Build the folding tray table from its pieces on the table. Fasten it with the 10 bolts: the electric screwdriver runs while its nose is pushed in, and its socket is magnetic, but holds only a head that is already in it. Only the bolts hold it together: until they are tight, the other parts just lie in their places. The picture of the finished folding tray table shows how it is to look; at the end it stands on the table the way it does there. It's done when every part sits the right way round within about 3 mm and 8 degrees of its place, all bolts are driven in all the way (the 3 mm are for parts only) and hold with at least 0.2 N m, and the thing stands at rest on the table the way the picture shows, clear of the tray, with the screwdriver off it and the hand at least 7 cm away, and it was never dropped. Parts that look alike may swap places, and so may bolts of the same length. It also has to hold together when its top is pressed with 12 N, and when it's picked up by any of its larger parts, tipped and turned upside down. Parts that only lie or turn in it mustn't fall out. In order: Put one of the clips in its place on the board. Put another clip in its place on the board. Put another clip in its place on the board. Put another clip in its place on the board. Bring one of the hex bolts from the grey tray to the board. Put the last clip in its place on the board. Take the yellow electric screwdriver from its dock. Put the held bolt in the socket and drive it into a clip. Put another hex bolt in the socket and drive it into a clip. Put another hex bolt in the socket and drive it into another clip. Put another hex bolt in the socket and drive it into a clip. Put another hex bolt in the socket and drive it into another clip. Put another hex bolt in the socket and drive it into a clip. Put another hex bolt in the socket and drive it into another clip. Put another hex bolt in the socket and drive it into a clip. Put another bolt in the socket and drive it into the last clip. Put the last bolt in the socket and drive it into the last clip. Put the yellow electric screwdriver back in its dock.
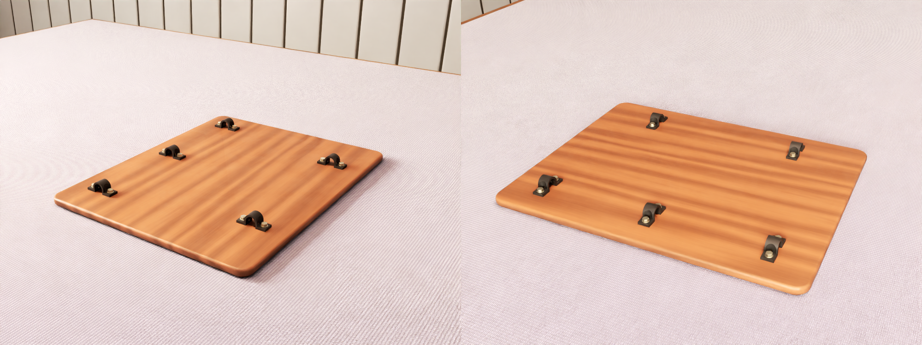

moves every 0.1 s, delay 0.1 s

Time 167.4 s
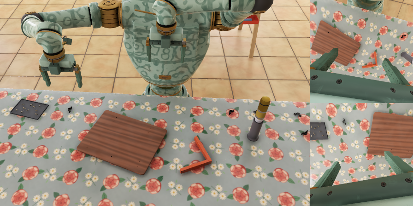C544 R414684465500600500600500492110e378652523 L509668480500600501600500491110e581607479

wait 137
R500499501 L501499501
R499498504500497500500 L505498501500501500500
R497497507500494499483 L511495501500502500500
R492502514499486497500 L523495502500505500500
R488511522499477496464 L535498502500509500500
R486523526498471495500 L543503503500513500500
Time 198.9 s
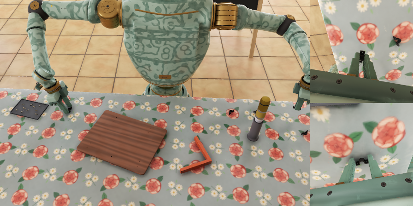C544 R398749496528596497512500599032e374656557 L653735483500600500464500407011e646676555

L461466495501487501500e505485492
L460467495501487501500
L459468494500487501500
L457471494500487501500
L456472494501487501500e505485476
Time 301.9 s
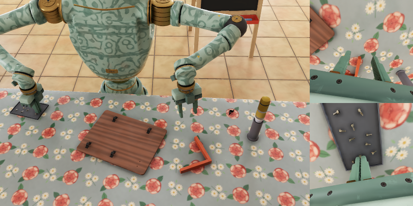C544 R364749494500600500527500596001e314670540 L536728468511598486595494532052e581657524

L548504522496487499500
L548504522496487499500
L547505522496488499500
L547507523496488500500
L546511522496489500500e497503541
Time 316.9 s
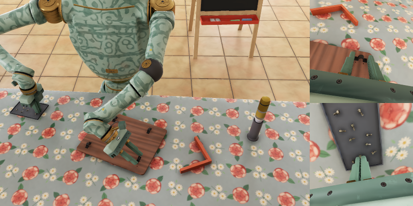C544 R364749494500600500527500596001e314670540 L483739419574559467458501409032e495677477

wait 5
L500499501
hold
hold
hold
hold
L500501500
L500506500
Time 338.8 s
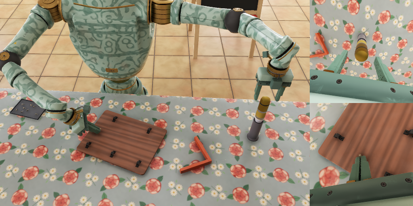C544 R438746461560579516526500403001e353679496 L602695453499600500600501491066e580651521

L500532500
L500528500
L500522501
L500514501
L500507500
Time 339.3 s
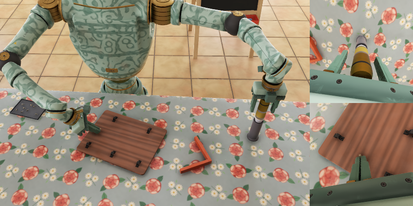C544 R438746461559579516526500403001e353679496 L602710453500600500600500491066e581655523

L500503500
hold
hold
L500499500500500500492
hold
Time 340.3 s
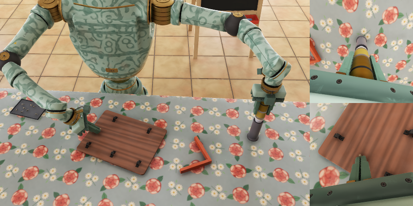C544 R438746461560579516526500403001e353679496 L602713453500600500600500491037e581656523

L500500500
L500500500500500500490
L500500500500500500490
L500500500500500500490
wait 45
L500497500
L500492500
L500480500
L500467501
L500457501
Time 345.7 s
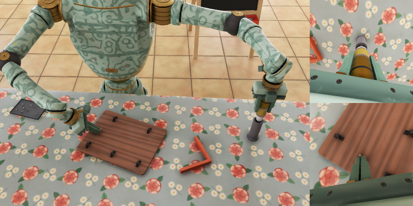C544 R438746461559579516526500403001e353679496 L602707453500600500600500491037e581655523

L499452501
L497451500
L493452498500500500500
L482462494500500502500e495485492
L469475490499500504500
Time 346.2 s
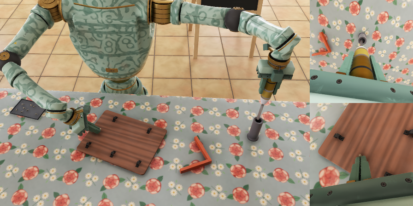C544 R438746461559579516526500403001e353679496 L601685453500600499600500491037e580649521

L458488487498500506500
L450498485498500508500
L446503485498500509500
L445505487498500510500
L445506490498500510500
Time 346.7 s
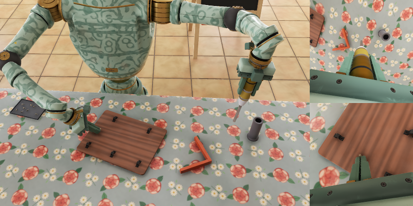C544 R438746461559579516526500403001e353679496 L579680447489599496599511491037e578647518

L445508492498500510500
L444508494497500510500
L444509497497500510500e501503500
L444510500497501511500
L443511503497501511500
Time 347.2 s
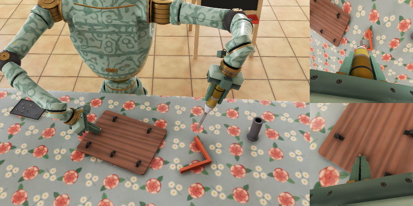C544 R438746461560579516526500403001e353679496 L547686443470595492595529490037e578649517

L444511506498500510500
L445512509498500510500
L446513511498500510500
L447513514497500510500
L448512516497500511500e501504501
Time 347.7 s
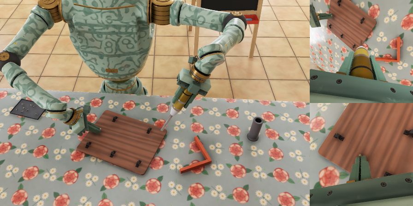C544 R438746461560579516526500403001e353679496 L518693447454588488589544489037e578652517

L449513518497500511500
L450513519498500510500
L450514522498501510500
L451514523498501508500
L453515523498500506500
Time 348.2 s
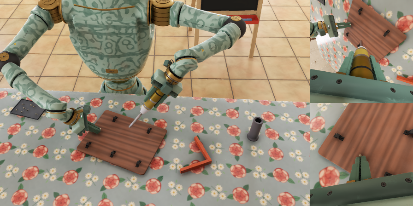C544 R438746461560579516526500403001e352679496 L494700456441579485581557487037e578656516

L455516522499500505500
L457518522
L463518517
L470517511
L479514505
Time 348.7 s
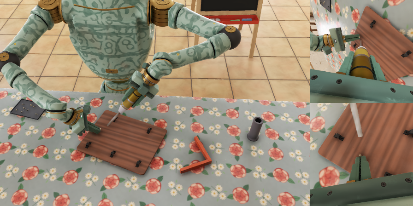C544 R438746461560579516526500403001e352679496 L471710467437576483577562486037e572660506

L487510501
L493505500
L497502500
hold
hold
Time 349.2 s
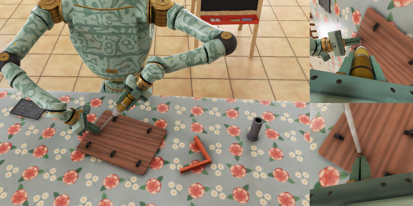C544 R438746461560579516526500403001e352679496 L465715467436575483577562486037e567663501

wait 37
L498499500
L497499500
R499502501 L497499501
hold
L499499500
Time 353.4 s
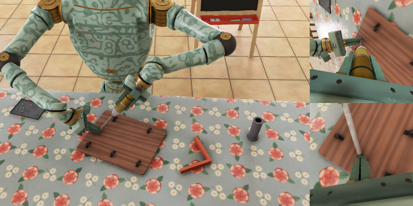C544 R438746461560579516526500403001e352679496 L464715467436575483577562486037e567664500

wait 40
L500499501
hold
hold
L499499500
hold
L499500500
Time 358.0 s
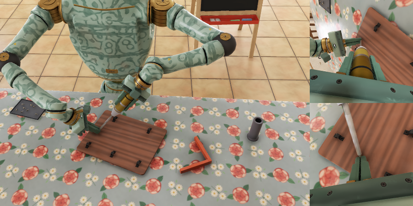C544 R438746461560579516526500403001e352679496 L463716467436575483577562486037e566664500

hold
hold
L499499500
L499500500e498497499
L498501500
L497502500
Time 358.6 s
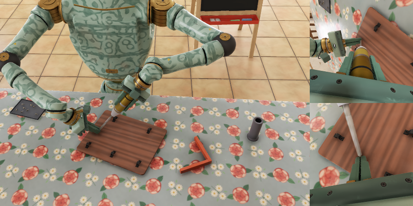C544 R438746461559579516526500403001e353679496 L463716467436575483577562486037e566663499

L497503500
hold
L498502499
L498503499
hold
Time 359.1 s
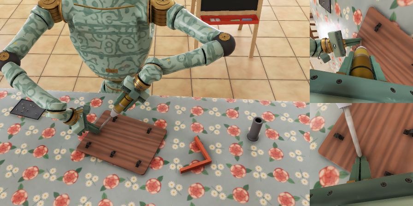C544 R438746461559579516526500403001e353679496 L462716467436575483577563486037e565664499

hold
L498502500
hold
L498503500
hold
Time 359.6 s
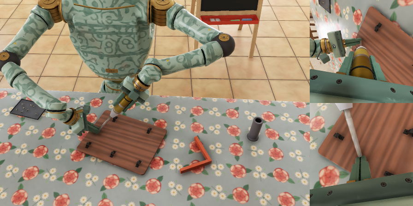C544 R438746461559579516526500403001e353679496 L462717467436575483577562486037e565664499

L499501500
L500500500
L501499500
hold
L500499501
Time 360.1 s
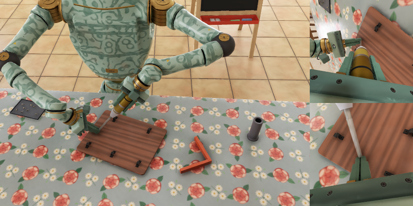C544 R438746461559579516525500403001e353679496 L462717467436575483577562486037e565664499

hold
hold
hold
hold
hold
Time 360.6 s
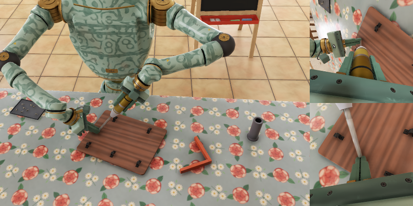C544 R438746461559579516526500403001e353679496 L462717467436575483577562486037e565664499

hold
hold
hold
hold
hold
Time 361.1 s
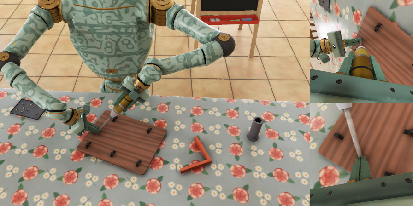C544 R438746461559579516526500403001e353679496 L462717467436575483577562486037e565664499

hold
hold
hold
hold
hold
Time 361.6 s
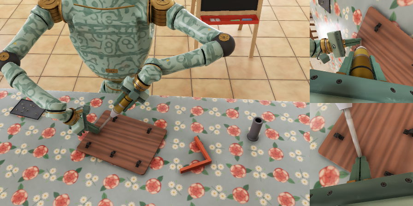C544 R438746461559579516526500403001e353679496 L462717467436575483577562486037e565664499

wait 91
R500500501
R500499501
R500498500
R500498500500500500514
R500498500500500500507
L500499500
hold
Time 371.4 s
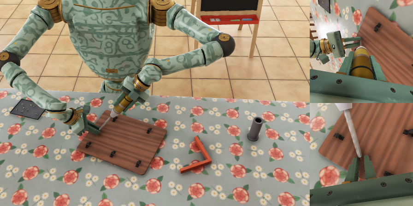C544 R438746461559579516526501403007e353679496 L462717467436575483577562486037e565664499

R500499501500500499503
R500498501
R498497500
R495493499 L501497501
R491489499499500501500 L503495502
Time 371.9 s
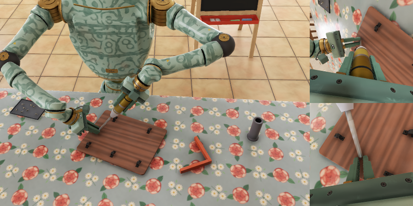C544 R438745461560579516526500403010e352679496 L462717467436575483577562486037e565664499

R484483500498499501500 L504491501500500499500
R477480503496497502500 L501486499501500497500
R466479506492493504500 L493481494502500493500
R458482511488490506500 L484479488503500488500
R453486514486488507500 L474479482504500483500
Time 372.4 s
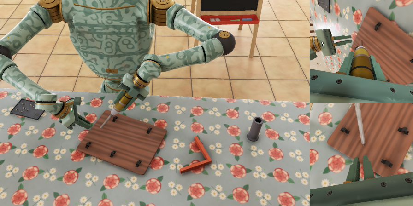C544 R427736461556582513531495405010e343672500 L462712466441579485580558487037e563660496

R451490516485486509500 L468480478505500480500
R450492517484485510500 L465482477505500478500
R450494518485484511500 L464485477505500478500
R449496518486484511500 L463487477505500479500
R449497517486484512500 L463491478504500481500
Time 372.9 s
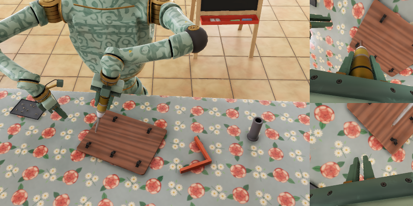C544 R401731470540592500555476420010e325664515 L446703455474596494596525490037e530642478

R449498518487484512500 L468498482503500484500
R449499519488483513500 L475505486502500489500
R449500519488483514500 L485511492500500494500
R450501519489484514500 L494512496
R449502518490484515500 L499508499
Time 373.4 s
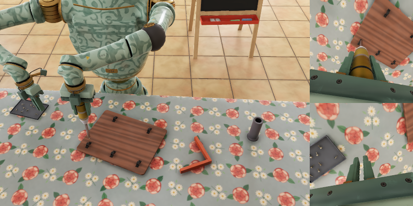C544 R377730478523597488579474444010e313661538 L431703446499600501600501491037e497640476

R449504518490484515500 L500504500
R450507518491484515500
R453511518492485514500
R459517516494489512500
R467522513496492509500
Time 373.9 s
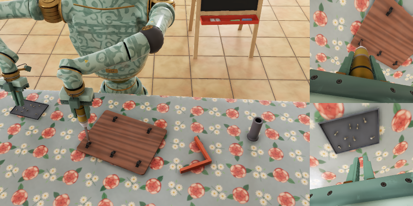C544 R347733489501596472597492477010e309658563 L430706446500600500600500491037e496641476

R479524509498496505500
R489522505
R496516503
R499509501
hold
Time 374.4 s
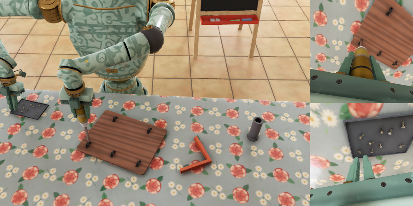C544 R337745493495595468599499484010e310658567 L430706446500600500600500491037e496641476

hold
hold
hold
hold
hold
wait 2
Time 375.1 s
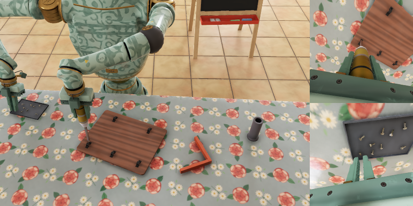C544 R337746493495595468599499484010e310659566 L430706446500600500600500491037e496641476

hold
hold
hold
hold
hold
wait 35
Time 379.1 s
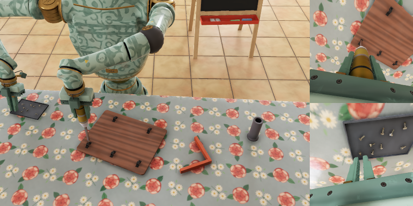C544 R337746493495595468599499484010e310659566 L430706446500600500600500491037e496641476

hold
hold
hold
hold
hold
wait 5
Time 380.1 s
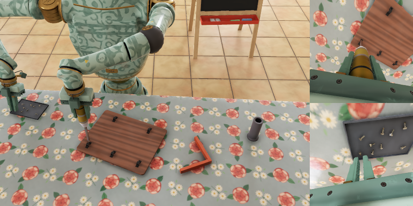C544 R337746493495595468599499484010e310659566 L430706446500600500600500491037e496641476

hold
hold
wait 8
L501499501
L502501501
L502503501
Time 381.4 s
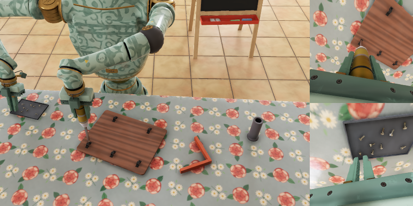C544 R337746493495595468599499484010e310659566 L430707446500600500600500491037e496641476

L501503502
L501502502
R500500500 L501501501
R501501500 L501500500
R501502501 L500500500
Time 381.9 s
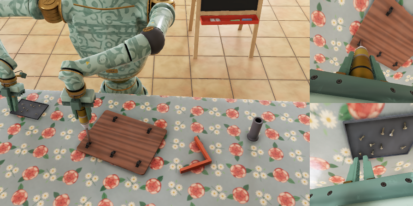C544 R337746493495595468599499484010e310659566 L431709446500600499600500491037e497642476

R500503501
R500504500
R500504500
R500503500
R500502500
